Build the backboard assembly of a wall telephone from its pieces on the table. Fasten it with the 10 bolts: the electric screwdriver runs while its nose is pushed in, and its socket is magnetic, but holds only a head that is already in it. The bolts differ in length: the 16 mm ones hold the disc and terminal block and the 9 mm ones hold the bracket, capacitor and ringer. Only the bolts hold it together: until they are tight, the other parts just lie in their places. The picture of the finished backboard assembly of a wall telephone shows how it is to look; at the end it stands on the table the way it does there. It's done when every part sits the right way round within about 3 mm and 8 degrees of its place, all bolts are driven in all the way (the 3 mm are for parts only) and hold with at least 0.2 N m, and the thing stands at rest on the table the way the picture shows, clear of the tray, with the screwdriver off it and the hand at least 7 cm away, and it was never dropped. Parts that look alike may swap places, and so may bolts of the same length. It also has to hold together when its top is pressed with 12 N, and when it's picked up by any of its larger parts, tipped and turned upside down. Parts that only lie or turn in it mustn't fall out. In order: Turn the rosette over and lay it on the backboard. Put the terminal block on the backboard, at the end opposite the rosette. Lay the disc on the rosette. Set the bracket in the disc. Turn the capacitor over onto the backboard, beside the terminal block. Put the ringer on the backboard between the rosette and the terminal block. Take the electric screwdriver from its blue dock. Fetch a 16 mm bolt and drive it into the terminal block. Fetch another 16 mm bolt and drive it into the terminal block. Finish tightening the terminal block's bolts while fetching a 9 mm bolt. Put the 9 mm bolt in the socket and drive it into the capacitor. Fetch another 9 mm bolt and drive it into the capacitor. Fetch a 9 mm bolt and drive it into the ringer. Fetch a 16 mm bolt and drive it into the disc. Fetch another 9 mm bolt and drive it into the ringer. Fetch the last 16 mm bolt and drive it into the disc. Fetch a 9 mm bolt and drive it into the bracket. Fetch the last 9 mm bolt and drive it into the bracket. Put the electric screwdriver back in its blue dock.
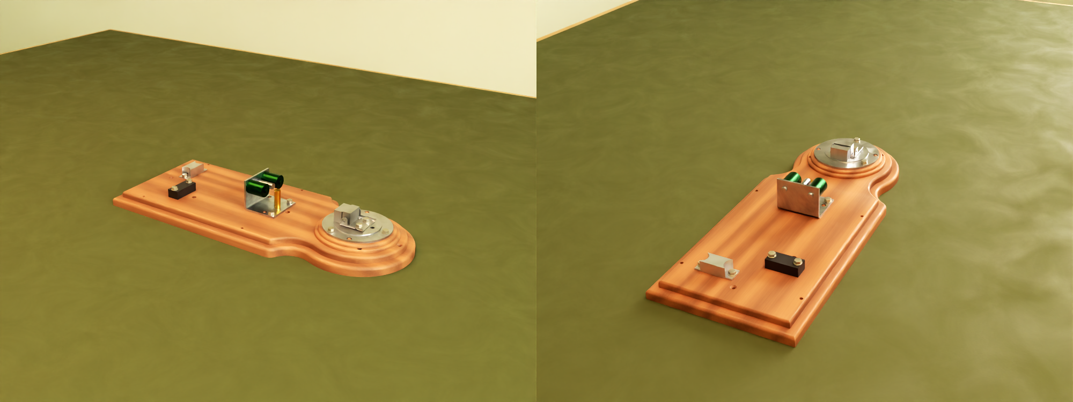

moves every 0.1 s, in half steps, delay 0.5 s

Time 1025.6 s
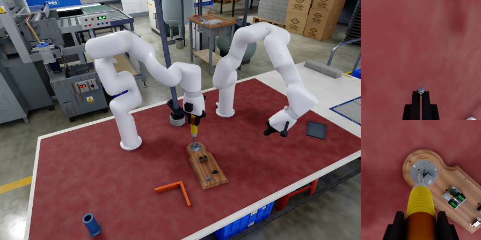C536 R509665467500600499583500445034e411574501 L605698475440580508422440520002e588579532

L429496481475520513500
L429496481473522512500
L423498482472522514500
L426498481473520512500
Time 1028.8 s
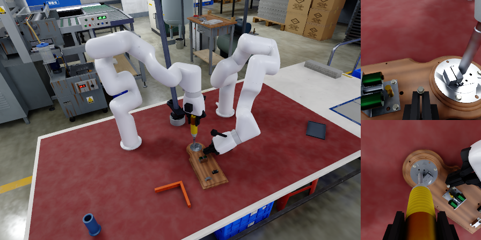C536 R509665467500600500583500445034e411574501 L523706454412546494493500600002e586588513

hold
hold
hold
hold
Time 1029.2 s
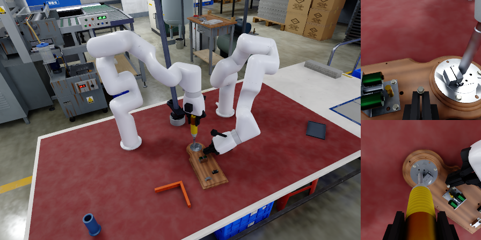C536 R509665467500600500583500445034e412575503 L523706454412546494493500600002e585588513

hold
R497506500
R497498500498496499500
R500492500500494500500
R500488500500496500500
R500480500
R500466500
R501460498
R501464498
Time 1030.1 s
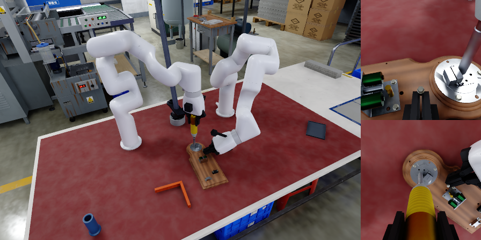C536 R509664467501600499584499446034e412575504 L523706454412546494493500600002e585588513

R500474500
R500486500
hold
hold
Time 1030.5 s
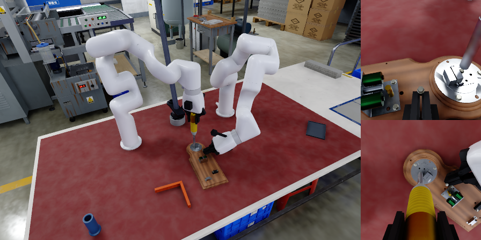C536 R508660467501600499585499447034e410575505 L523706454412546494493500600002e585588513

hold
hold
hold
hold
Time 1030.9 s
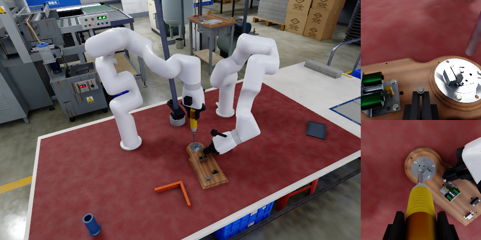C536 R509655467501600499585499447034e410575505 L523706454412546494493500600002e585588513

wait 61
L500504500
L500490503
L502470504
L507444513
R502496501500498500500 L514428528
R510486500500494500500 L519422537
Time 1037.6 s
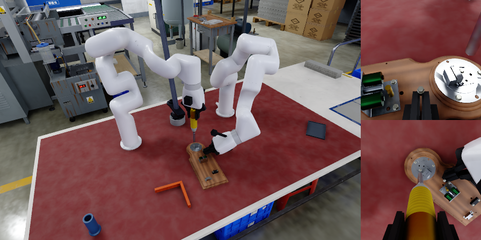C536 R509656467501600499585499447034e410575505 L523706454412546494493500600002e585588513

R524474498500488500500 L527426541
R541460499500480500500 L542432540500502503500
R556452500500474500500 L557442538
R567446498500468500500 L566476525501502506500
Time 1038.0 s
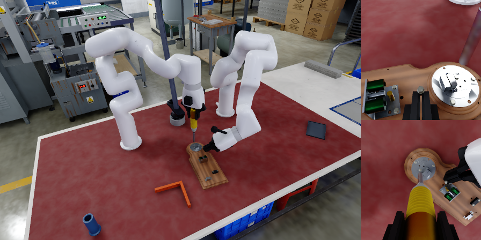C536 R509656467501600500585499447034e410575505 L524697456412547493492500600002e579580524

R572446497500464500500 L568516509
R580452498500462500500 L562546497
R582462495500460500500 L551556489
R579474492500460500500 L536552492
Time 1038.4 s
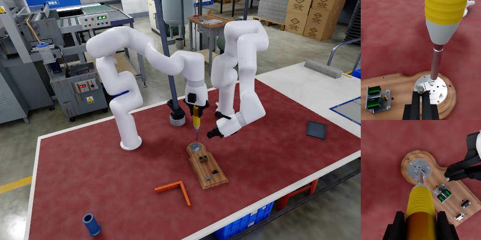C536 R515649467501600500591499458034e415574499 L532681465412547493492501600002e569574541

R570482493501466498500 L522534494500500500500
R554488498501474498500 L511516496
R536494499500482500500 L506506499
R517498501500490500500
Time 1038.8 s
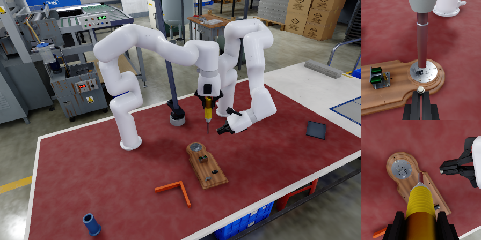C536 R531639466500600499599500484034e428574485 L545686466411545494493501600002e580577533

R508498503
hold
hold
hold
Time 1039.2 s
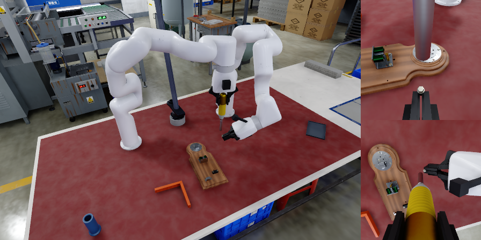C536 R545636465500600500600500507034e439578476 L550692465411544494493500600002e584579529

hold
hold
hold
hold
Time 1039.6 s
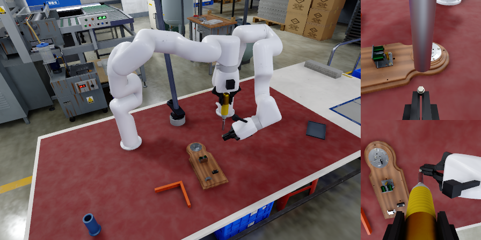C536 R546636465500600500599500510034e440578475 L550692465411545494493500600002e584579529

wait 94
R500506500
R500522497500502500500
R500528497500504500500
R500524497
R500516500
R500514500
R500510500 L500498500
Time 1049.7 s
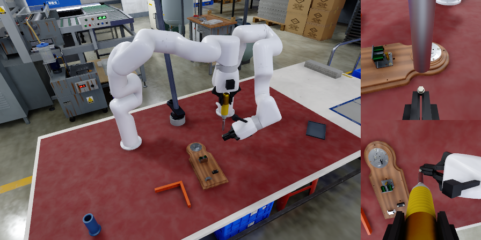C536 R546637465500600500599500510034e440578475 L550692465411545494493500600002e584579529

hold
hold
hold
hold
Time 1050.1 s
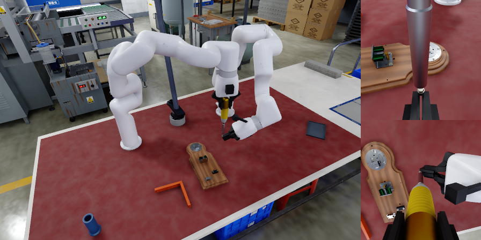C536 R546643465500600500600500508034e440578475 L550692465411545494493500600002e584579529

hold
hold
hold
hold
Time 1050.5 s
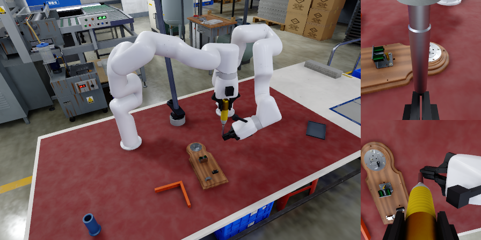C536 R546644465500600500600500508034e440578475 L550692465411545494493500600002e584579530

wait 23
R501498498
R501498498502500501500
hold
hold
R500502500
R500504500
hold
R500500500500504500500
R500500500500510500500
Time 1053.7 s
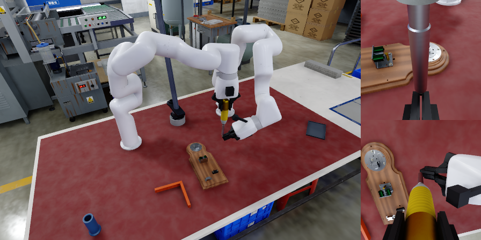C536 R546644465500600501600500508034e440578475 L550692465411545494493500600002e584579530

R500500500500516500500
R500498500500518500500
R500496500500518500500
R500496500500516500500
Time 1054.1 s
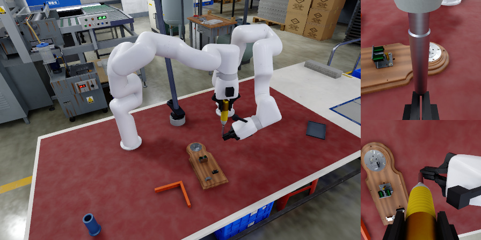C536 R546645465500600501600500508034e440578475 L550692465411545494493500600002e584579529

R500496500500512500500
hold
hold
hold
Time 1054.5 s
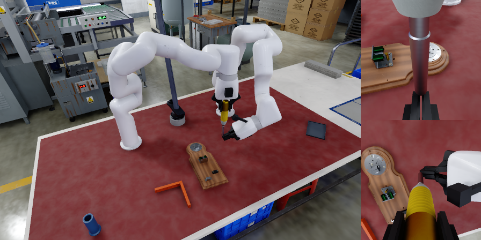C536 R546645464499600501600501496034e440578475 L550692465411545494493500600002e584579530

hold
Re500498513
hold
hold
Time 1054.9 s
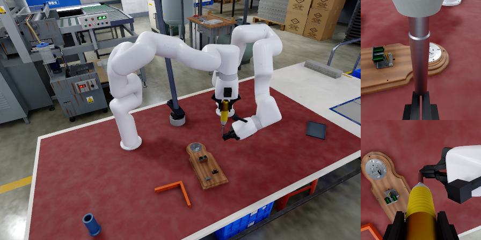C536 R546645464500600501599501489034e440578475 L550692465411545494493500600001e584579529

hold
hold
hold
hold
hold
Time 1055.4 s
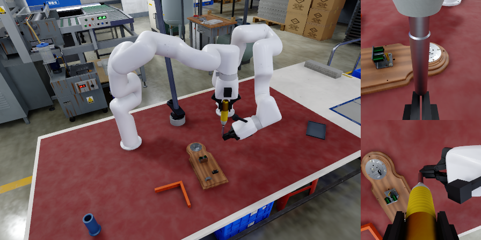C536 R546645465500600501599500489034e440578477 L550692465411545494493500600001e584579529

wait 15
L500502500500500500514
L500502500500500500504
L507502500
L524500501
L544500501
L560500503
L559500505
L552500502
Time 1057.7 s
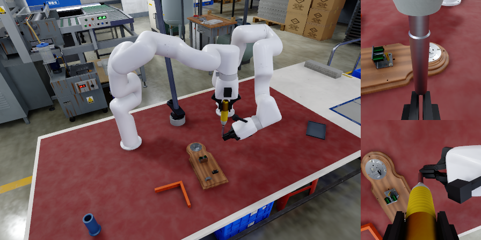C536 R546645464500600501599500489034e441578477 L550692465411544494493500600012e584579529

L530500503
L517500501
hold
hold
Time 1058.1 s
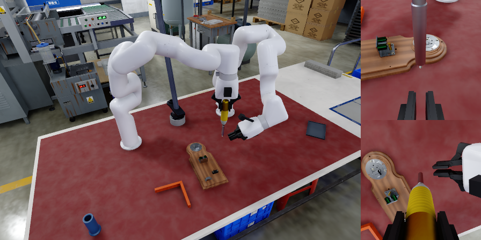C536 R546645464500600501599501489034e441578477 L562692466411545493493501600010e588580529

hold
hold
R500498500
hold
